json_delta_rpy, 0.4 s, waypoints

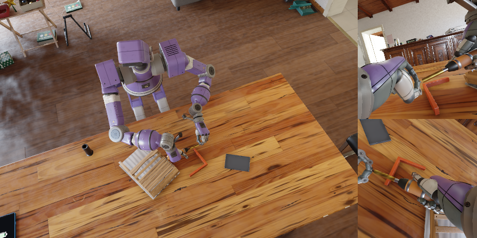R 477 33 840, -56 8 -83, 83 8 -55, 0, tips 66 96 78, 21 32 75, 5 28 62, -11 27 53. L 485 192 840, 58 -31 -75, -81 -26 -52, 0, tips 18 -40 106, 20 -51 108, 6 -45 62, -10 -43 55. Base. Camera 1224 -98 2397, -52 12 -84, 34 94 -7

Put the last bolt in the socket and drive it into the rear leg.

{"right": {"position": {"x": 0.1, "y": 0.0, "z": 0.8}, "rotation": {"roll": 0.0, "pitch": -0.2, "yaw": 0.0}, "thumb": {"thumb_x": -1.8, "thumb_y": -0.1, "thumb_z": 1.5}, "index": {"index_x": -0.5, "index_y": -0.1, "index_z": -5.5}, "middle": {"middle_x": 0.5, "middle_y": 1.8, "middle_z": -2.7}, "ring": {"ring_x": -0.2, "ring_y": 2.3, "ring_z": -2.5}}, "left": {"position": {"x": 0.9, "y": -5.8, "z": 2.6}, "thumb": {"thumb_x": 2.6, "thumb_y": -11.1, "thumb_z": -7.1}, "index": {"index_x": 1.6, "index_y": 9.7, "index_z": -6.2}, "middle": {"middle_x": 0.0, "middle_y": 0.7, "middle_z": 0.7}, "ring": {"ring_x": 0.0, "ring_y": 0.0, "ring_z": -0.1}}, "base": {"forward": 0.0, "left": 0.1, "turn_left": 0.0}}
